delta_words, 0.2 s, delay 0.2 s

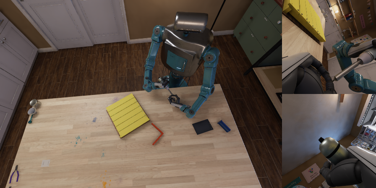R 178 888 591, 79 -37 48, 31 -45 -84, 0, tips 34 64 103, 20 38 68, 6 37 67. L 219 1048 521, -16 -19 97, 94 -33 9, 0, tips 18 -41 105, 19 -53 107, 7 -45 63. Base. Camera 1157, -5 89 45, 100 6 0

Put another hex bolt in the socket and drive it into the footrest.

R right 0 tipaway 0t499501499i500507490m500510490 L right 4 up 1 near 4 tipnear 12 cw 4 tipright 11t501495498i501504498m500500500
